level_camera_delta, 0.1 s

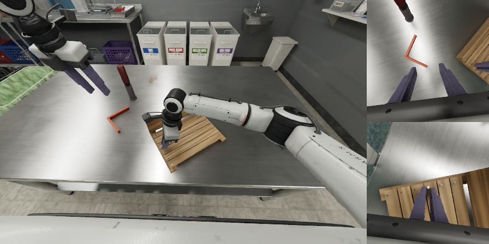R -87 499 274, -25 97 -5, -21 -1 98, 11. L -316 277 377, 5 98 20, 98 -1 -20, 56. Base. Head 2 51. Camera 532, 0 78 63, 100 0 0

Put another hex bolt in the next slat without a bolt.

R500499500500500500510 L500500500 B500500500 E500500
